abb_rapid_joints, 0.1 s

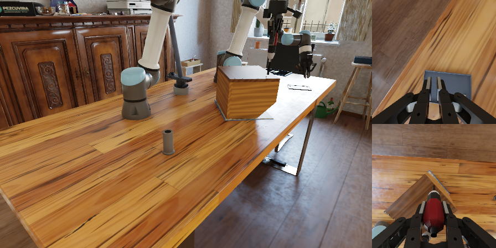R joints 23 18 64 83 90 20, 576 -51 379, 0 0 -100, 6 -100 0, 30. L joints -48 16 115 128 61 -108, 583 627 101, 34 -36 -87, -84 -53 -11, 10. Camera 989 -1130 489, -58 69 -43, 76 64 1
T_ROB_R: MoveAbsJ [23.4,18.1,64.4,82.6,90.1,20.2], vmax, fine, tool0;
T_ROB_R: g_MoveTo 30.3;
T_ROB_L: MoveAbsJ [-48.2,16.1,114.7,127.7,60.5,-108.2], vmax, fine, tool0;
T_ROB_L: g_MoveTo 10.2;

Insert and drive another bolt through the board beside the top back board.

T_ROB_R: MoveAbsJ [23.4,18.1,64.2,82.4,90.2,20.2], vmax, fine, tool0;
T_ROB_R: g_MoveTo 20.0;
T_ROB_L: MoveAbsJ [-51.1,21.4,110.7,124.2,59.3,-109.4], vmax, fine, tool0;
